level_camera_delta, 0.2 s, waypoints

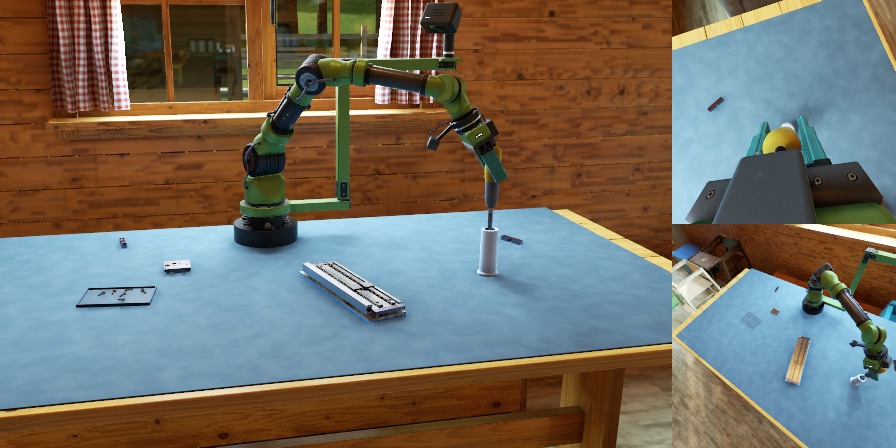R 357 336 1572, 53 85 -1, 6 -4 -100, 39. Camera 570, 0 28 96, 100 0 0

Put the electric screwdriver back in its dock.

R500530500501501500462
